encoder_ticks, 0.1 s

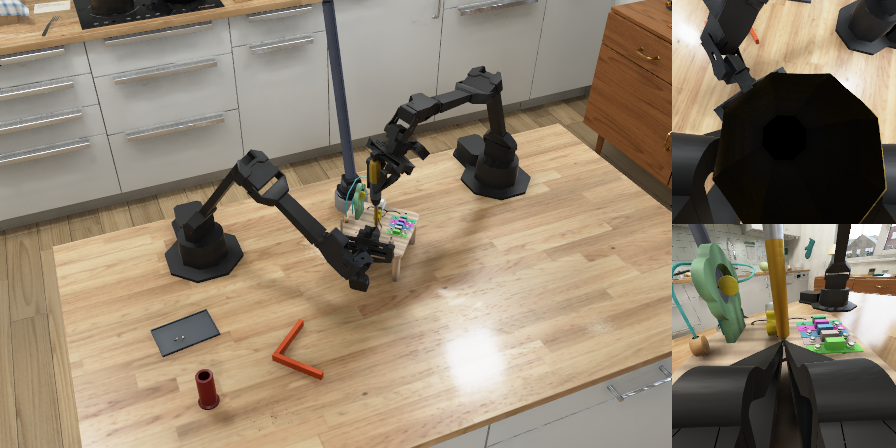R joints 39 36 91 76 91 51, 270 -45 113, -73 65 -19, 66 75 0, 2. L joints 66 23 57 7 74 -14, 267 -49 255, 8 -46 -88, -98 -18 1, 28. Camera 1589 -671 1310, -73 28 -63, 37 93 -1
2492,2459,3087,2909,3078,2632,2,2796,2307,2695,2129,2885,1889,28

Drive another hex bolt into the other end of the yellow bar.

2492,2459,3087,2909,3078,2632,0,2796,2296,2713,2129,2871,1888,23
